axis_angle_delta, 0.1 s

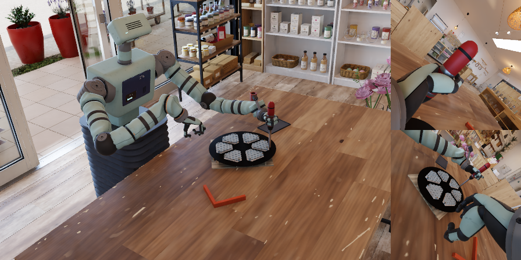R 503 -59 165, 0 0 -100, 64 77 0, 18, tips 14 18 91, 14 60 92, 5 36 62. L 729 152 188, 17 -98 4, -99 -17 -2, 0, tips 30 -55 85, 17 -30 60, 5 -29 59. Base. Camera 1446 -1197 1007, -56 68 -48, 79 60 -7

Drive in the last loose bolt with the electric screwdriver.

right position: 0.0 0.0 0.0; gripper: 1.8; thumb: 0.0 0.0 0.0; middle: 0.0 0.0 0.0
left position: -0.1 0.0 0.0; rotation: 1.00 0.07 0.03 0.2; thumb: -0.2 -0.3 -0.2; index: 0.2 -0.8 -1.3; middle: 0.0 -0.9 -1.2
